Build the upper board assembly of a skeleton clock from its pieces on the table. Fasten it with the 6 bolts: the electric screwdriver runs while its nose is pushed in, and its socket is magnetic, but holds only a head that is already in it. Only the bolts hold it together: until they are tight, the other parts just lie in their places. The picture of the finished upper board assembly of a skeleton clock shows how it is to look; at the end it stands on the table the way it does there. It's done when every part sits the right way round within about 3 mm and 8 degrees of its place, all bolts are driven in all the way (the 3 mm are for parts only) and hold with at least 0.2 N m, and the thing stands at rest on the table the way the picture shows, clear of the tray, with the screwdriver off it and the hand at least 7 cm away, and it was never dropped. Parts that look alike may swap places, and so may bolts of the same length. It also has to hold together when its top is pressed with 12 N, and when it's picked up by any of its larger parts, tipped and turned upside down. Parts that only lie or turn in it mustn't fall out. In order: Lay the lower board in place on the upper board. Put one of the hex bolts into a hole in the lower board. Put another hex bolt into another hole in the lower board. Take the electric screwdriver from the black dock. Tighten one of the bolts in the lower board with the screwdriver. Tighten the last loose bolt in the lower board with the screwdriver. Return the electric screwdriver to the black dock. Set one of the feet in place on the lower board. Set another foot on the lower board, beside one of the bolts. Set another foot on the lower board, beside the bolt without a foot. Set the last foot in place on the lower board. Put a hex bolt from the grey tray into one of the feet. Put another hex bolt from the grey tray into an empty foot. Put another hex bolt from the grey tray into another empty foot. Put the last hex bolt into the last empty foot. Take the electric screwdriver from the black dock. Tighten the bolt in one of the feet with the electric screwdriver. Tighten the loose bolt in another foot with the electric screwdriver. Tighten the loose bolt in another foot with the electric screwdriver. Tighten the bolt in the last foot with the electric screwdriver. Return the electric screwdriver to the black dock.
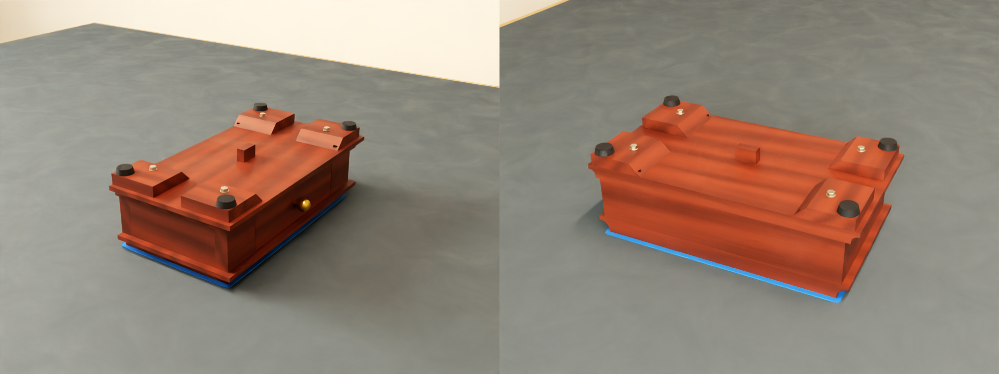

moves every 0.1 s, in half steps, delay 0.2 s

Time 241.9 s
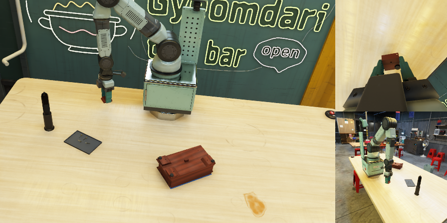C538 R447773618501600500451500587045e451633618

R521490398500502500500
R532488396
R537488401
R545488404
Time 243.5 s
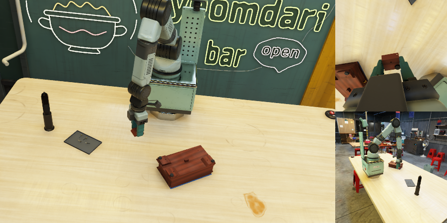C538 R494764549500600501452499588045e505627567

R601492475
R603492477498500498500
R602492479
R604490479
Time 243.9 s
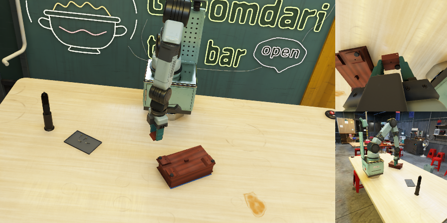C538 R515762543500600501453499588045e524626566

R608488482500500500500
R604490485
R602494485
R586500484
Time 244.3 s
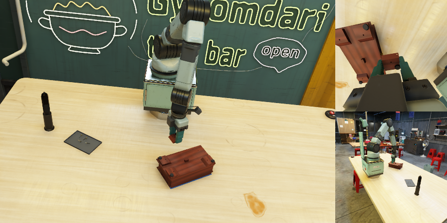C538 R537760539500600501453500588045e541626570

R570506486
R551514491
R541520494
R528526497
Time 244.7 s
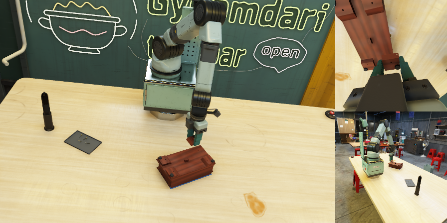C538 R555760537500600501453499588045e555629574

R518534498
R508536499
R502530498
R500520498
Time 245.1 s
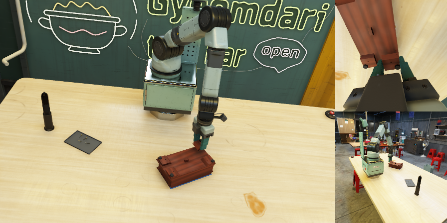C538 R562766536500600501453499588045e560633571

hold
hold
hold
hold
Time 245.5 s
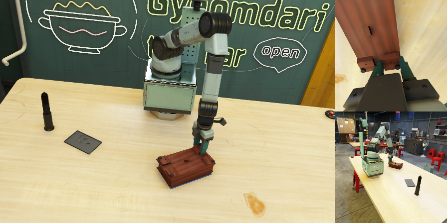C538 R562770535500600501453500588045e560637568

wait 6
R500502502
R498506502
R498508502
R500508502
R500508500
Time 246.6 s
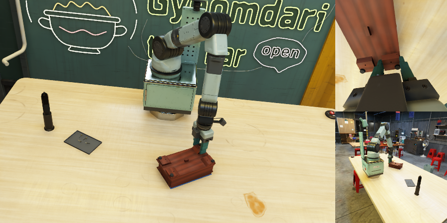C538 R562771536500600501453500588045e560637568

R500506500
R500504500
hold
hold
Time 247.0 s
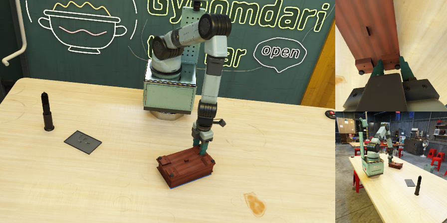C538 R562772536500600501453500588045e560638567

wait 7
R500502500500500500514
R500502500500500500509
hold
hold
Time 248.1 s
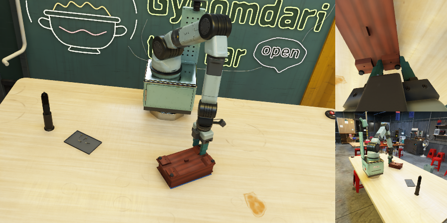C538 R562772536500600501453499588056e560638567

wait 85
R500498500
R500484500
R496468500500500500476
R474454502500498500500
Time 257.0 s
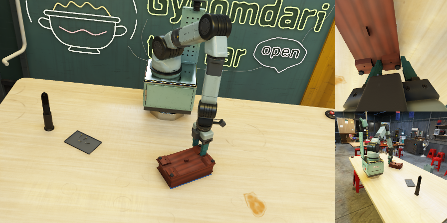C538 R562772536500600501453500588054e560638567

R445448507502494500500
R419464513502488500500
R400484515500486500500
R390500516500486500500
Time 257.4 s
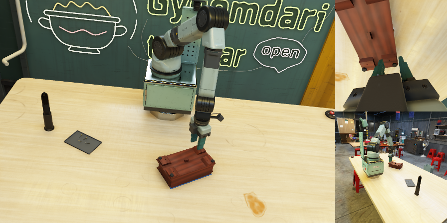C538 R556764536500600501451499587034e555631571

R390508516500486500500
R394512518500484500500
R396512521500484500500
R398510521500486500500
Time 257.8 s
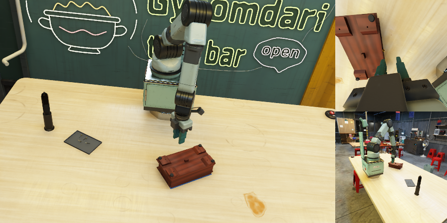C538 R535762539501600501442500582030e538627567

R398510521500486502500
R397510523500486502500
R395510525500486500500
R395512525502486500500
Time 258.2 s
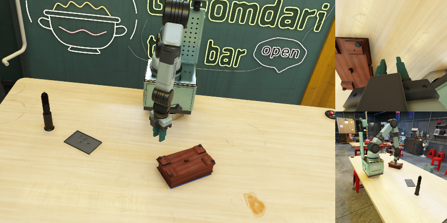C538 R513765543501600500434500575030e519627565

R395512523500486500500
R395510525500486500500
R395508525500486502500
R397508523500486502500
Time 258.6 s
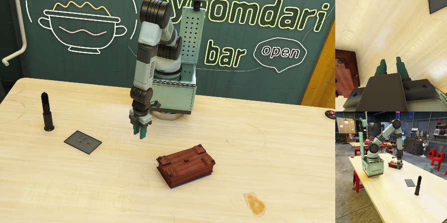C538 R491767548501600501426500567030e499629566

R395508525500486500500
R393510524500486500500
R394512522500486502500
R391512526500486502500
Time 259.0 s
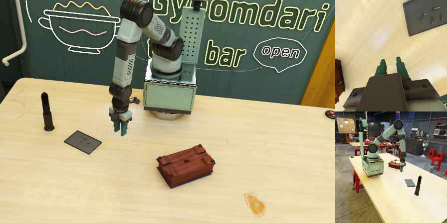C538 R469769553501600500420500559030e482632572

R397510525500486500500
R397514525500486500500
R404520521500486500500
R414526520500488502500
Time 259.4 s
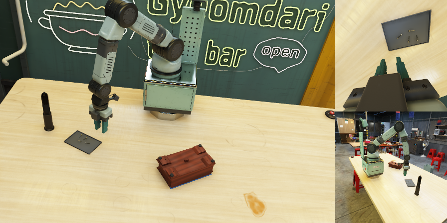C538 R447771557501600500414500551030e467636579

R434528516500492502500
R451536512500494500500
R465542507500496500500
R480538504
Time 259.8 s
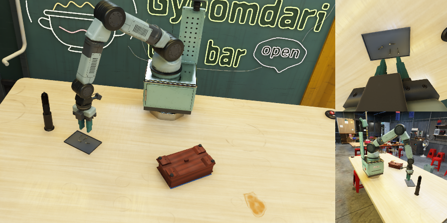C538 R429776561500600500410500543030e456644585

R492528503
R498516502
hold
hold
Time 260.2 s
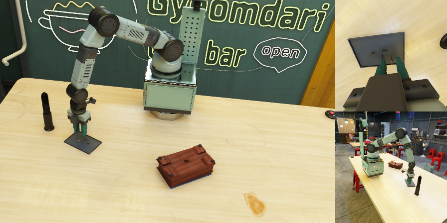C538 R425784562501600500409500542030e451651585

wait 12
R500500500500498500483
R500502498500500500500
hold
R500502500
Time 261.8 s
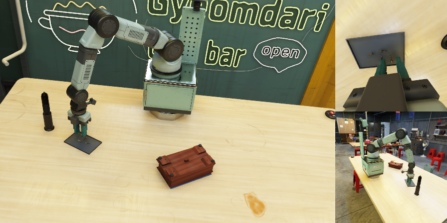C538 R425784562500600500409500541030e451652584

R500502500
R500504500
R500506500
R500506500
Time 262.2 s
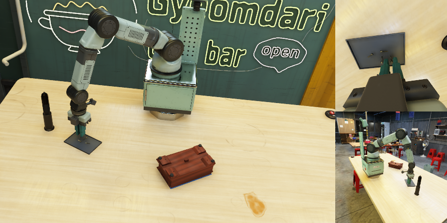C538 R425785562500600500409500542013e451652584

R500506500
R500508500
R500510500
R500508500
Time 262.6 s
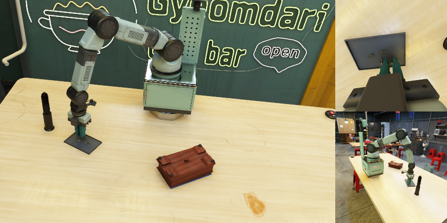C538 R425786562500600500409500542013e450653584

R500506500
R500504500
R500504500
R498504500
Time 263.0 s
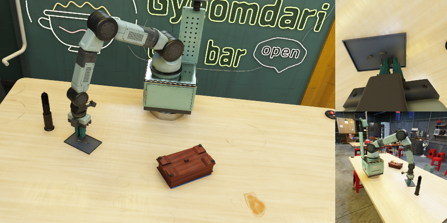C538 R425788562500600500409500542013e450654583

R500504500
R500500500
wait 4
R500500500500500500487
hold
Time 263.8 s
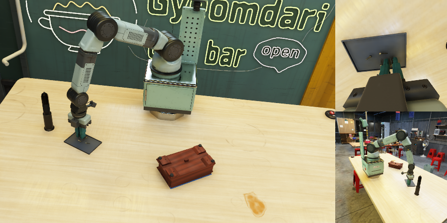C538 R425788562500600500409500542013e450655583

hold
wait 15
R500498500
R500490500
R498480498
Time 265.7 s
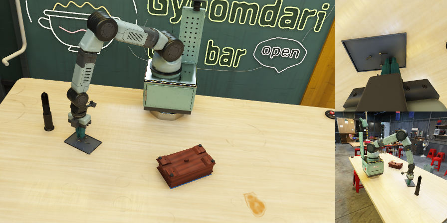C538 R425788562500600500409500542006e450655583

R485480489
R470488481
R466498479
R475508484
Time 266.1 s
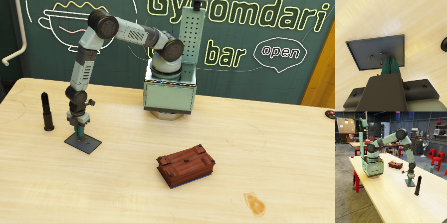C538 R423785561500600500409500542006e451653584

R487514493
R494514497
R498510502
R500504500
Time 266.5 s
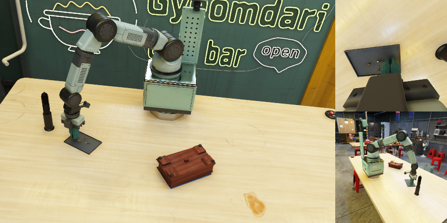C538 R418786558500600500409500542006e449656583

R500500500
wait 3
R500502500
R500504500
R500504500
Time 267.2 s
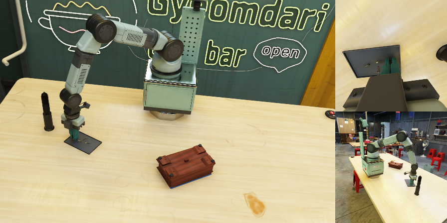C538 R418787558500600500409500542006e449657583

R500502500
R500502500
R500504500
hold
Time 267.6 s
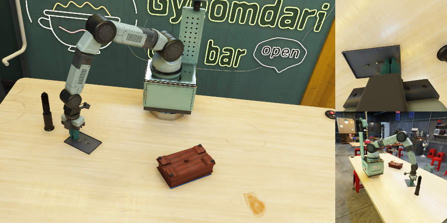C538 R418788558500600500409500542006e448658583

R500500500
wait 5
R500500500500500500514
R500500500500500500507
hold
hold
hold
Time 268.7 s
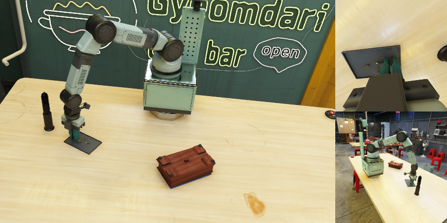C538 R418788558500600500409500542018e448658583

hold
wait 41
R500490500
R500474500500500500517
R503468508498500502500
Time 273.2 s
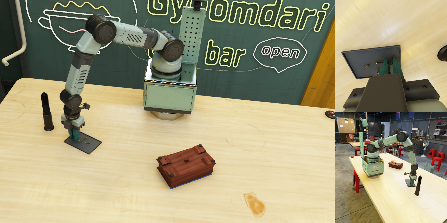C538 R418788558500600500409500542013e448658583

R510474523494500501500
R510490523494500503500
R505508511496500502500
R502516500
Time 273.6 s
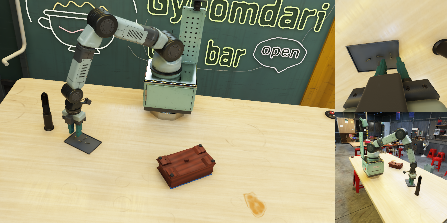C538 R419782561499600498409500542030e449652586

hold
hold
hold
hold
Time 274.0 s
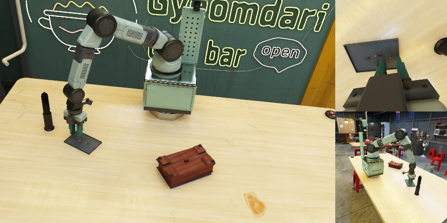C538 R419784561499600496409500542030e448653587

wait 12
R500500500500500500481
hold
R502502500
hold
R502504500
R500504500
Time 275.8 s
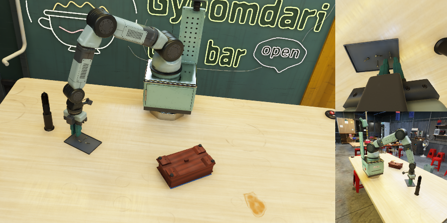C538 R420784561499600496409500542011e448653587

R500506500
R500506500
R500506500
R500508500
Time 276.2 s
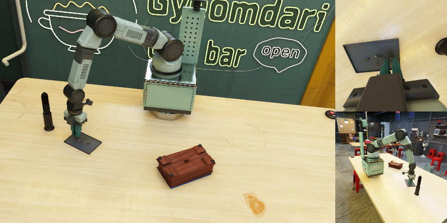C538 R420785561499600496409500542011e448653587

R500510500
R500508500
R500504500
R500504500
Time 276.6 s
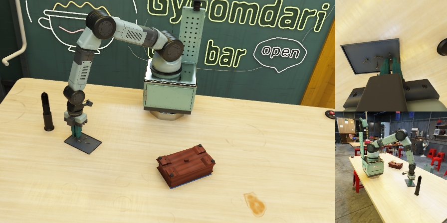C538 R420787561499600497409500542011e448655587

hold
R498504500
hold
R500500500
